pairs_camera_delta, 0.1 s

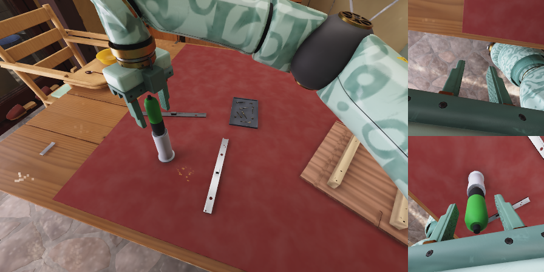R -112 -52 389, 0 64 77, 60 -61 51, 60. L -331 12 225, 0 64 77, 93 29 -24, 36. Base. Head -8 50. Camera 1198, 0 -64 -77

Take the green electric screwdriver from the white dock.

R: position x=+0 y=+12 z=+14 rotation rx=+0.0 ry=-0.1 rz=+0.1 | L: position x=+0 y=+0 z=+0 | base forward=+0 left=+0 turn_left=+0.0 | head pan=+0.1 tilt=+0.0
